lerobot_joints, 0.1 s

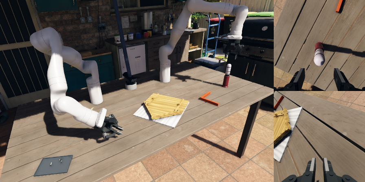R joints -38 54 -19 93 -33 55 88, 542 -342 68, 8 70 -71, 65 -58 -49, 14. L joints -15 33 42 79 -21 77 117, 451 651 256, 0 0 -100, -87 -50 0, 56. Camera 1196 -535 641, -80 39 -46, 47 88 -7
{"right_j1.pos": -38.2, "right_j2.pos": 54.1, "right_j3.pos": -19.3, "right_j4.pos": 92.7, "right_j5.pos": -33.0, "right_j6.pos": 55.1, "right_j7.pos": 87.5, "right_grip.pos": 17, "left_j1.pos": -14.8, "left_j2.pos": 32.7, "left_j3.pos": 42.1, "left_j4.pos": 78.5, "left_j5.pos": -21.4, "left_j6.pos": 76.9, "left_j7.pos": 117.4, "left_grip.pos": 66}

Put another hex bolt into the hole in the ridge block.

{"right_j1.pos": -38.1, "right_j2.pos": 51.3, "right_j3.pos": -14.6, "right_j4.pos": 92.0, "right_j5.pos": -31.3, "right_j6.pos": 55.0, "right_j7.pos": 81.1, "right_grip.pos": 17, "left_j1.pos": -14.8, "left_j2.pos": 32.7, "left_j3.pos": 42.1, "left_j4.pos": 78.5, "left_j5.pos": -21.4, "left_j6.pos": 76.9, "left_j7.pos": 117.4, "left_grip.pos": 66}
